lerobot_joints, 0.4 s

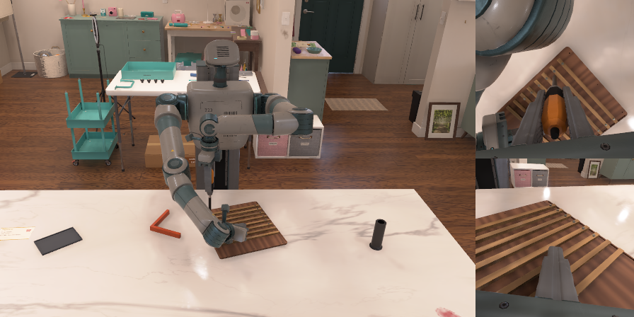R joints 74 -1 -84 28 -48 110 -115, 592 48 790, -76 46 -46, 51 86 0, 0. L joints 102 8 -90 100 -78 89 -18, 510 -75 929, 0 0 -100, -94 35 0, 27. Torso joints 585. Base. Camera 1933 -155 1775, -88 12 -45, 12 99 3
{"right_j1.pos": 74.1, "right_j2.pos": -0.9, "right_j3.pos": -84.1, "right_j4.pos": 27.8, "right_j5.pos": -48.2, "right_j6.pos": 110.1, "right_j7.pos": -115.4, "right_grip.pos": 0, "left_j1.pos": 101.9, "left_j2.pos": 7.5, "left_j3.pos": -90.1, "left_j4.pos": 100.5, "left_j5.pos": -78.5, "left_j6.pos": 89.3, "left_j7.pos": -17.8, "left_grip.pos": 21, "t1.pos": 584.5, "forward.pos": 0.0, "left.pos": 0.0, "turn_left.pos": 0.0}

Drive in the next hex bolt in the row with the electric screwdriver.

{"right_j1.pos": 74.0, "right_j2.pos": -0.9, "right_j3.pos": -84.3, "right_j4.pos": 28.0, "right_j5.pos": -48.5, "right_j6.pos": 109.7, "right_j7.pos": -115.3, "right_grip.pos": 0, "left_j1.pos": 101.5, "left_j2.pos": 6.6, "left_j3.pos": -90.2, "left_j4.pos": 100.1, "left_j5.pos": -78.7, "left_j6.pos": 88.9, "left_j7.pos": -17.3, "left_grip.pos": 13, "t1.pos": 584.3, "forward.pos": 0.0, "left.pos": 0.1, "turn_left.pos": 0.0}
